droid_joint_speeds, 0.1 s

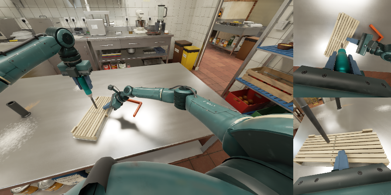R joints 68 14 -87 56 122 -34 118, 602 69 57, 22 80 -56, 96 -27 0, 0. L joints 93 16 -77 59 85 -103 27, 583 111 245, 1 0 -100, -27 -96 0, 35. Torso joints 352. Base. Head -21 42. Camera 107 -30 527, 69 -26 -67, -35 -93 0

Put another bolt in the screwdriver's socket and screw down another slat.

[0.10, 0.23, -0.06, 0.33, -0.06, 0.03, 0.19, 1.00, 0.11, -0.06, 0.07, -0.03, 0.04, -0.13, 0.04, 1.00, 0.000, 0.000, 0.000, 0.00, 0.00, 0.00]
